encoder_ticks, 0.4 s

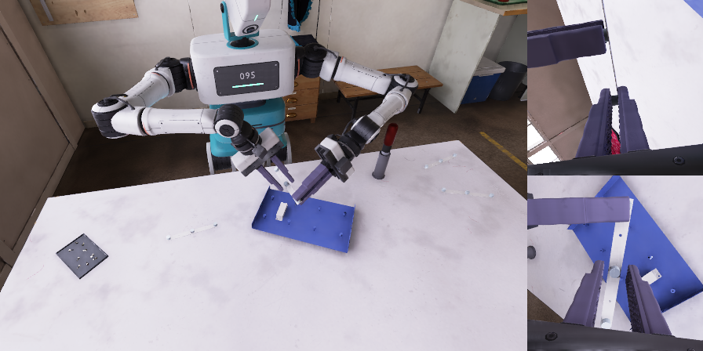R joints 95 26 -89 100 -76 63 60, 441 54 210, 1 51 -86, 21 -84 -50, 28. L joints 66 60 -71 113 -78 34 -130, 511 79 213, 37 -79 -48, 1 52 -85, 9. Torso joints 328. Base. Camera 1037 -87 801, -73 10 -68, 17 98 -4
3131,2347,1034,3184,1182,2760,2730,28,2798,2735,1239,3331,1156,2436,564,9,328,0,0,2048

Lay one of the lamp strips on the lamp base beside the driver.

3131,2346,1034,3183,1182,2760,2730,0,2798,2735,1240,3331,1157,2437,564,0,328,0,0,2048
